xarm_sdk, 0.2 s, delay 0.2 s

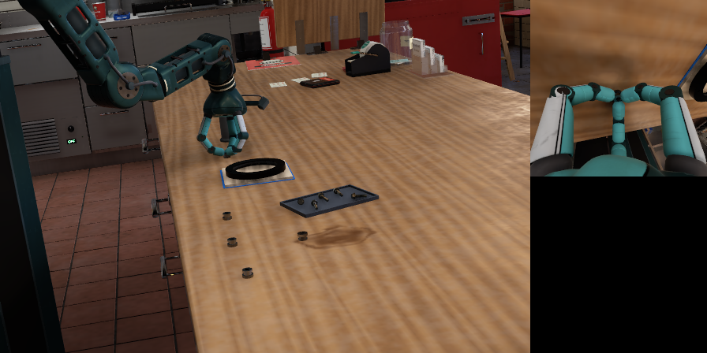R 255 391 764, 3 -27 -96, 10 -96 27, 11, tips 0 -15 136, 11 6 136, -11 6 136. Base. Camera 995 -1219 1194, -36 89 -27, 93 35 -11
arm.set_servo_cartesian([255.4, 391.4, 763.6, 164.0, 0.0, 5.8])
arm.set_gripper_position(60)
arm.move_thumb(0.0, -15.4, 136.2)
arm.move_index(10.9, 6.3, 136.1)
arm.move_middle(-10.9, 6.3, 136.1)
base.move(0.0, 0.0, 0.0)

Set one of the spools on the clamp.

arm.set_servo_cartesian([255.6, 388.8, 766.4, 185.0, -0.2, 5.8])
arm.set_gripper_position(39)
arm.move_thumb(0.0, -14.2, 135.7)
arm.move_index(8.7, 5.0, 135.4)
arm.move_middle(-9.1, 5.4, 135.2)
